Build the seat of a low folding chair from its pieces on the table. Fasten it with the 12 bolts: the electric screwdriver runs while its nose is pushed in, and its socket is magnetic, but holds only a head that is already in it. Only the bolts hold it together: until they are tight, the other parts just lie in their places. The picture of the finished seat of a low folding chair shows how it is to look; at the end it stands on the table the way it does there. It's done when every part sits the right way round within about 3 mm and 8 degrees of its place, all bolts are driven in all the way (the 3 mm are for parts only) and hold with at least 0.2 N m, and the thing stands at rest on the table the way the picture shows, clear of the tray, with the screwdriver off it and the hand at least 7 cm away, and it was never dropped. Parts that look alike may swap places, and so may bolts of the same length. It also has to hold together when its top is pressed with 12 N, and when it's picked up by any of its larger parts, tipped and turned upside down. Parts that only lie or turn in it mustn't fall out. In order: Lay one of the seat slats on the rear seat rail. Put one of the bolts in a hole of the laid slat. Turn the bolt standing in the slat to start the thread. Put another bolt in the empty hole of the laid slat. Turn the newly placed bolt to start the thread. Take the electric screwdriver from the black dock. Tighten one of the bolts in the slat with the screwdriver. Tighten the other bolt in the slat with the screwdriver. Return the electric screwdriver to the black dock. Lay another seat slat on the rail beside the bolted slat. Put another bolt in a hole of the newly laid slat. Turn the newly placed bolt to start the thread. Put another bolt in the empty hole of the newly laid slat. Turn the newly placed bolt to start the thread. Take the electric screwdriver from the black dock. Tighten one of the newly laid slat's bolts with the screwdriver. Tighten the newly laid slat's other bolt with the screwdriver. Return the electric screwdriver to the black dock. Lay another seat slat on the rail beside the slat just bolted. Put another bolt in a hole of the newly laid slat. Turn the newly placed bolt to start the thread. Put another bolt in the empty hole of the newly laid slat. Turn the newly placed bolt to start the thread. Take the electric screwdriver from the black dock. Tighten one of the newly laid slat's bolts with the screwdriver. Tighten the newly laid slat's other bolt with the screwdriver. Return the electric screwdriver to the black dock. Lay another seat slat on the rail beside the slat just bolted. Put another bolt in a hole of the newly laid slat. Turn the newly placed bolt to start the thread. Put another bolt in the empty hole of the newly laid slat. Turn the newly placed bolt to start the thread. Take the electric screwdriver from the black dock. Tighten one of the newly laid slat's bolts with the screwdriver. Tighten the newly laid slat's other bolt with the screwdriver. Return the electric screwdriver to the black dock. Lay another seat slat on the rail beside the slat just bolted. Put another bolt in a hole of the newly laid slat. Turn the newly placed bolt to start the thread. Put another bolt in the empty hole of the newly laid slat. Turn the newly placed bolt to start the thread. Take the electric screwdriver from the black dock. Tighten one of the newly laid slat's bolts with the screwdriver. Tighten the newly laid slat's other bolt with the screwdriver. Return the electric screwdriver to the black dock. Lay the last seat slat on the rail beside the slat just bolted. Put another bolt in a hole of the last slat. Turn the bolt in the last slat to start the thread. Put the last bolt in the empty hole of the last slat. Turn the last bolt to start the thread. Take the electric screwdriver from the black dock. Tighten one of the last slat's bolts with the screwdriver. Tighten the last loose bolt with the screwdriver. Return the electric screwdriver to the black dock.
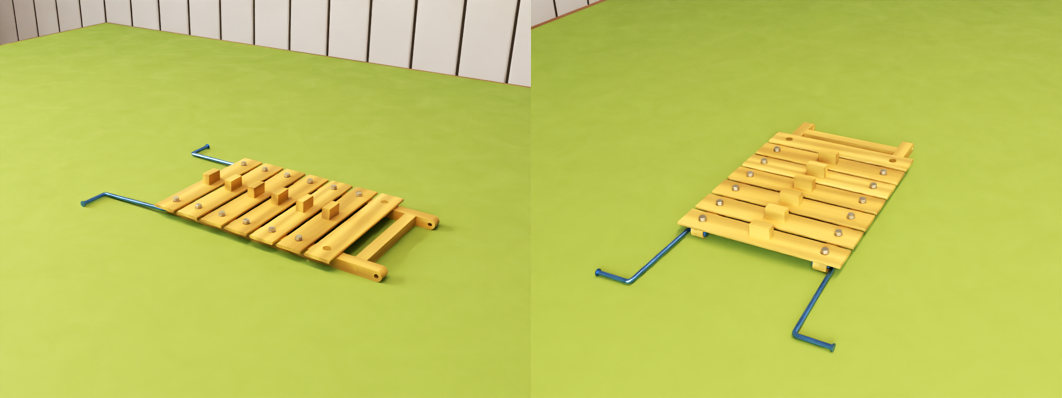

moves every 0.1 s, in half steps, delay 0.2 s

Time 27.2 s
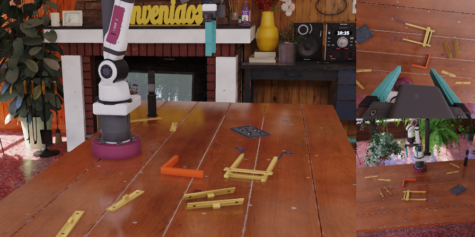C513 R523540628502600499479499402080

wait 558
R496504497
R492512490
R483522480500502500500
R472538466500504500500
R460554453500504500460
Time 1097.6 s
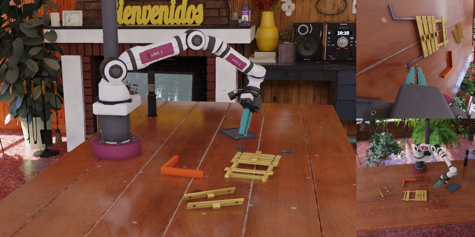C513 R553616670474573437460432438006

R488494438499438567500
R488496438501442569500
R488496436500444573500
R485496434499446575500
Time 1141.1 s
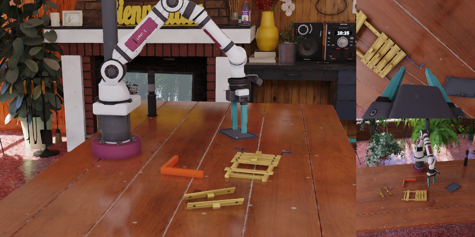C513 R553610669502600498458502591055

R494474611501420496500
R491474608501418496500
R485474607499418496500
R483474607499418494500
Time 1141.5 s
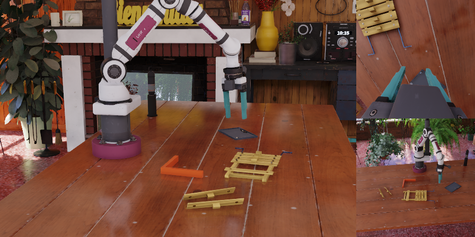C513 R552604693506600499415506553055

R479474606499416494500
R473474607497416493500
R467476608497416493500
R462478609497416493500
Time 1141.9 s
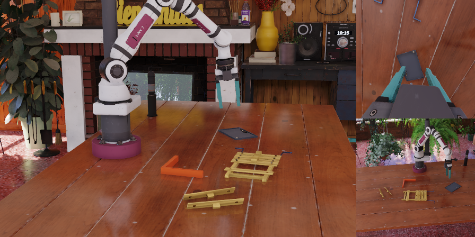C513 R546598718512599501402512487055

R459478606497416493500
R456478601497416493500
R452478599500416492500
R448478600500418492500
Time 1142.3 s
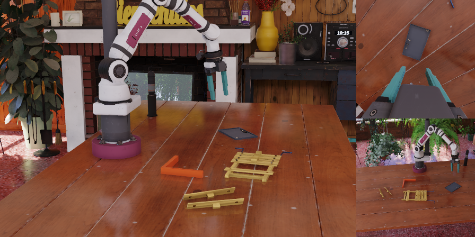C513 R538593737515599505423515438055

R444480599498418491500
R442480599498418491500
R438476596498420489500
R433472591498420489500
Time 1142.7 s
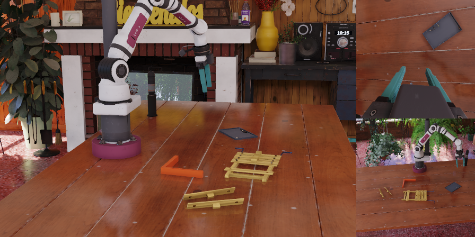C513 R525588759516598513481516403055

R428470586500422490500
R424472583500424490500
R421474582500426488500
R417476579500428488500
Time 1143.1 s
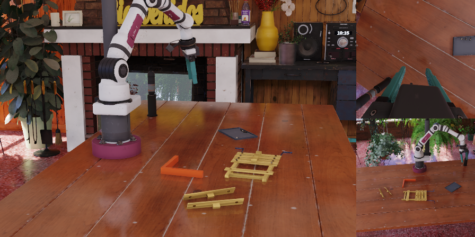C513 R511582777515597520538513408055

R416474575500432490500
R415470571502434490500
R415470569502438490500
R413474568502440490500
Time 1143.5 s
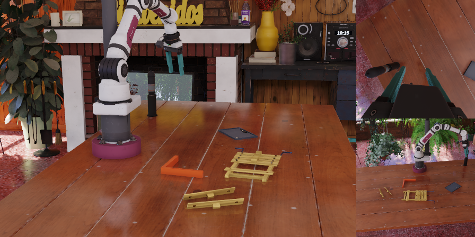C513 R496577791512596525574508434055

R414478565502446490500
R422482554504456493500
R439488543503466495500
R459498531503478496500
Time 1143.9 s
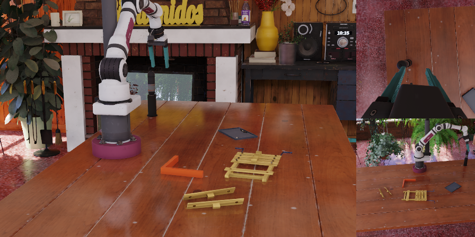C513 R477572806508595530596501472055

R476506518502488498500
R488510508
R496512501
R498510500
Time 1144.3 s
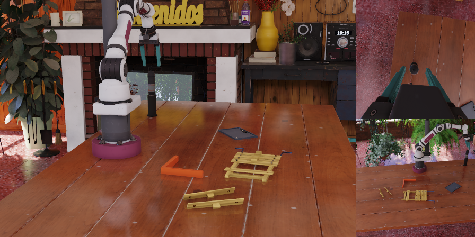C513 R470572810507594532599499483055

hold
R500502500
hold
hold
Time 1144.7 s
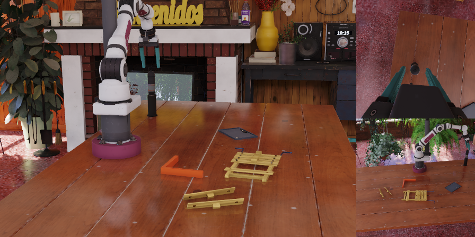C513 R470574810506594532599499483055

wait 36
R500502500
R500512500
R498524502
R500540502
R502556500
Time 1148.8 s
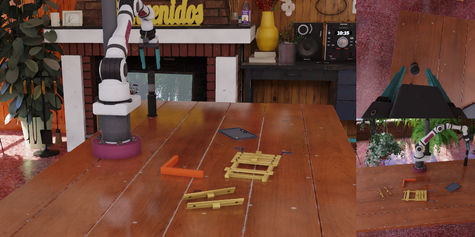C513 R470576810506594532599499483055

R502566500
R500566500
R500556500
R500542500500498500500
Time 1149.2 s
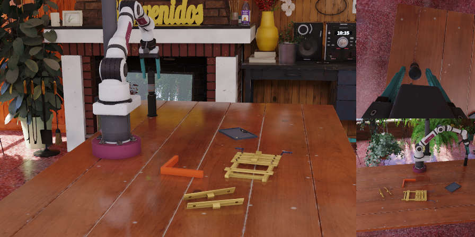C513 R470588810506594532599499483055

R500524500
R500510500
R500502500
hold
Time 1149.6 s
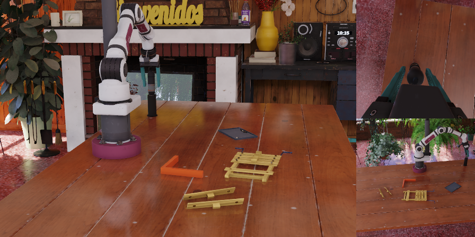C513 R470595811506594532599499484055

R500498500500500500460
R500500500500500500460
R500500500500500500460
R500500500500500500460
R500500500500500500462
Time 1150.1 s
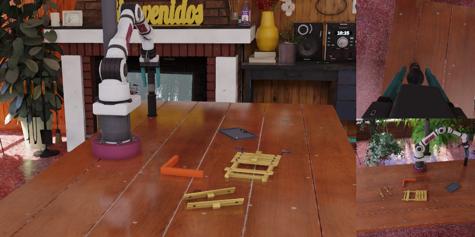C513 R470595811506594532599499484045

hold
hold
hold
hold
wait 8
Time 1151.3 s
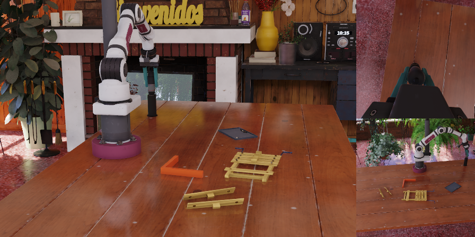C513 R470595811506594532599500484033

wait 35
R500492500
R500480498
R500456498
R498436500500500502500
R498424500
R498420498
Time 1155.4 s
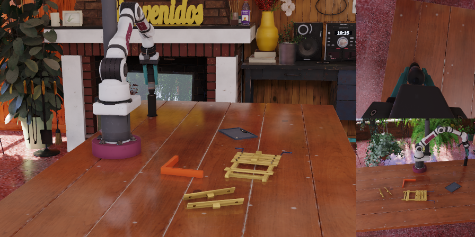C513 R470589810506595532599499484033

R502422498502502500500
R508424500
R522442494500502500500
R539462487500504500500
